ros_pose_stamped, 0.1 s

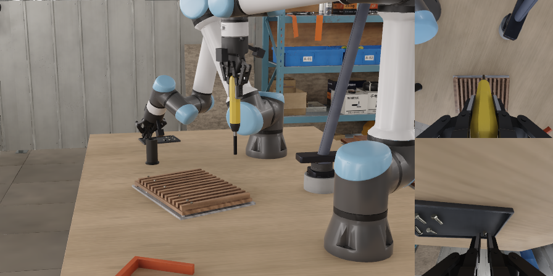R 477 -688 32, 22 -58 -78, 94 34 1, 11. L 251 -39 298, -2 -1 -100, -36 93 0, 29. Camera 569 1569 539, -14 -96 -23, -99 15 0
right_pose: {position: {x: 0.4770, y: -0.6885, z: 0.0319}, orientation: {x: 0.543, y: 0.773, z: -0.185, w: 0.273}}
right_gripper: {position: 0.0106}
left_pose: {position: {x: 0.2513, y: -0.0385, z: 0.2975}, orientation: {x: 0.184, y: -0.983, z: 0.001, w: 0.010}}
left_gripper: {position: 0.0286}

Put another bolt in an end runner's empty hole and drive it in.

right_pose: {position: {x: 0.4771, y: -0.6885, z: 0.0299}, orientation: {x: 0.543, y: 0.773, z: -0.185, w: 0.273}}
right_gripper: {position: 0.0101}
left_pose: {position: {x: 0.2512, y: -0.0385, z: 0.2986}, orientation: {x: 0.184, y: -0.983, z: 0.001, w: 0.010}}
left_gripper: {position: 0.0194}
